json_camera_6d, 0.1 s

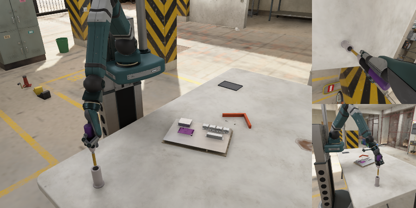R -285 153 969, -65 73 -21, 74 67 1, 0, tips 71 93 78, 22 50 86, 5 42 73. Base. Camera 815, -4 -88 -48
{"arm": {"position": [-0.285, 0.153, 0.969], "rotation": [-0.141, 0.150, 0.979, 0.744, 0.668, 0.005], "gripper": 0.000, "thumb": [0.071, 0.093, 0.078], "index": [0.022, 0.050, 0.086], "middle": [0.005, 0.042, 0.073]}, "base": [0.000, 0.000, 0.000]}

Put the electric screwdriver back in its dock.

{"arm": {"position": [-0.289, 0.157, 0.972], "rotation": [-0.136, 0.144, 0.980, 0.743, 0.670, 0.005], "gripper": 0.000, "thumb": [0.065, 0.095, 0.079], "index": [0.022, 0.048, 0.080], "middle": [0.005, 0.044, 0.067]}, "base": [0.000, 0.000, 0.000]}
